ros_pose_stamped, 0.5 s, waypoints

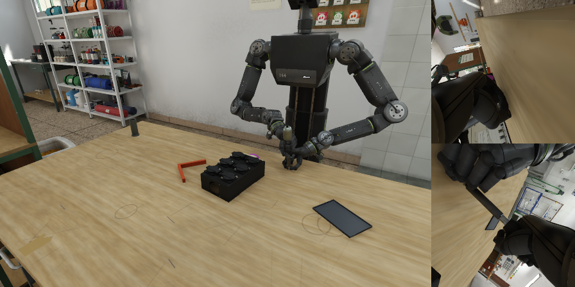R 486 111 110, 90 17 -41, -25 96 -14, 0, tips 29 54 86, 17 31 58, 5 26 62, -7 23 59, -18 23 58. L 408 104 4, 85 1 -53, -2 100 -1, 0, tips 15 -33 90, 16 -44 92, 6 -38 53, -9 -36 47, -18 -35 43. Base. Camera 1338 426 577, -72 -55 -42, -59 81 -5
right_pose: {position: {x: 0.4855, y: 0.1113, z: 0.1104}, orientation: {x: -0.143, y: 0.826, z: 0.009, w: 0.545}}
right_gripper: {position: 0.0000}
right_thumb: {thumb_x: 0.0295, thumb_y: 0.0536, thumb_z: 0.0859}
right_index: {index_x: 0.0166, index_y: 0.0305, index_z: 0.0582}
right_middle: {middle_x: 0.0047, middle_y: 0.0263, middle_z: 0.0619}
right_ring: {ring_x: -0.0072, ring_y: 0.0230, ring_z: 0.0587}
right_little: {little_x: -0.0177, little_y: 0.0230, little_z: 0.0579}
left_pose: {position: {x: 0.4079, y: 0.1039, z: 0.0042}, orientation: {x: -0.008, y: 0.875, z: 0.002, w: 0.484}}
left_gripper: {position: 0.0000}
left_thumb: {thumb_x: 0.0146, thumb_y: -0.0332, thumb_z: 0.0903}
left_index: {index_x: 0.0158, index_y: -0.0441, index_z: 0.0919}
left_middle: {middle_x: 0.0055, middle_y: -0.0381, middle_z: 0.0526}
left_ring: {ring_x: -0.0086, ring_y: -0.0364, ring_z: 0.0471}
left_little: {little_x: -0.0183, little_y: -0.0352, little_z: 0.0428}
base: {forward: 0.0000, left: 0.0000, turn_left: 0.000}

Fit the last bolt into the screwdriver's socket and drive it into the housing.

right_pose: {position: {x: 0.4839, y: 0.1101, z: 0.1084}, orientation: {x: -0.144, y: 0.828, z: 0.009, w: 0.541}}
right_thumb: {thumb_x: 0.0288, thumb_y: 0.0553, thumb_z: 0.0850}
right_index: {index_x: 0.0168, index_y: 0.0374, index_z: 0.0466}
right_middle: {middle_x: 0.0043, middle_y: 0.0400, middle_z: 0.0492}
right_ring: {ring_x: -0.0089, ring_y: 0.0371, ring_z: 0.0439}
right_little: {little_x: -0.0189, little_y: 0.0349, little_z: 0.0363}
left_pose: {position: {x: 0.4081, y: 0.1044, z: 0.0037}, orientation: {x: -0.013, y: 0.875, z: 0.005, w: 0.483}}
left_thumb: {thumb_x: 0.0162, thumb_y: -0.0393, thumb_z: 0.0872}
left_index: {index_x: 0.0170, index_y: -0.0383, index_z: 0.0878}
left_middle: {middle_x: 0.0055, middle_y: -0.0381, middle_z: 0.0525}
left_ring: {ring_x: -0.0087, ring_y: -0.0359, ring_z: 0.0473}
left_little: {little_x: -0.0179, little_y: -0.0351, little_z: 0.0430}
base: {forward: 0.0002, left: 0.0004, turn_left: 0.000}
